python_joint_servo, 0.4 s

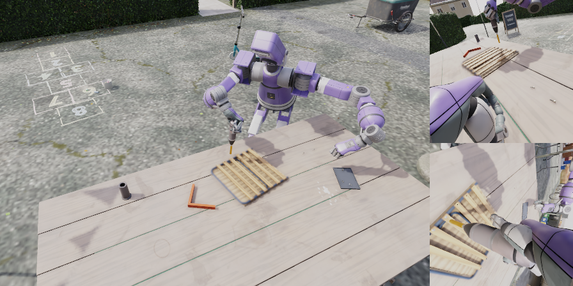R joints 104 18 -36 80 75 -88 -105, 656 -26 222, 74 25 -63, -56 75 -36, 0, tips 70 93 79, 21 38 85, 5 39 74, -12 43 47. L joints 117 85 -90 72 -48 85 113, 415 469 85, -24 -17 -95, -58 82 0, 0, tips 18 -41 105, 19 -54 107, 6 -44 68, -10 -41 60. Torso joints 302. Base. Camera 1641 343 1063, -69 -33 -64, -42 91 -1
right.servo_j([1.819, 0.320, -0.633, 1.392, 1.310, -1.544, -1.835])
right.gripper.move(0.000)
right.move_thumb(0.070, 0.093, 0.079)
right.move_index(0.021, 0.038, 0.085)
right.move_middle(0.005, 0.039, 0.074)
right.move_ring(-0.012, 0.043, 0.047)
left.servo_j([2.042, 1.492, -1.564, 1.259, -0.835, 1.475, 1.977])
left.gripper.move(0.000)
left.move_thumb(0.018, -0.041, 0.105)
left.move_index(0.019, -0.054, 0.107)
left.move_middle(0.006, -0.044, 0.068)
left.move_ring(-0.010, -0.041, 0.060)
torso.move(0.302)
base.move(0.000, 0.000, 0.000)

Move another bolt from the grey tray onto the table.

right.servo_j([1.824, 0.318, -0.634, 1.388, 1.311, -1.550, -1.831])
right.move_thumb(0.065, 0.095, 0.081)
right.move_index(0.021, 0.037, 0.079)
right.move_middle(0.005, 0.039, 0.067)
right.move_ring(-0.013, 0.045, 0.046)
left.servo_j([2.003, 1.594, -1.540, 1.664, -0.864, 1.466, 1.975])
left.move_thumb(0.018, -0.042, 0.105)
left.move_index(0.019, -0.053, 0.106)
